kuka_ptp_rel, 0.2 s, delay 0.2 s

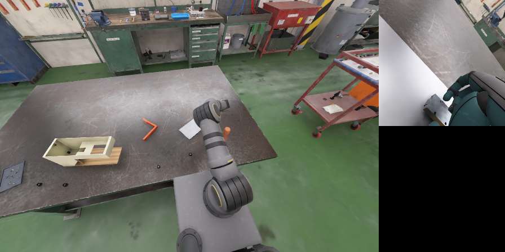R joints -9 68 -44 80 97 57 -108, 587 -94 771, -1 0 -100, 84 54 0, 22, tips 13 15 91, 14 64 91, 5 36 62. Torso joints 529. Base. Camera 12 144 1492, 58 -12 -81, -20 -98 0

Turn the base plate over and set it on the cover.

PTP_REL {A1 -0.04, A2 0.14, A3 0.14, A4 -0.05, A5 0.13, A6 -0.17, A7 -0.07}
GRIP(22.0)
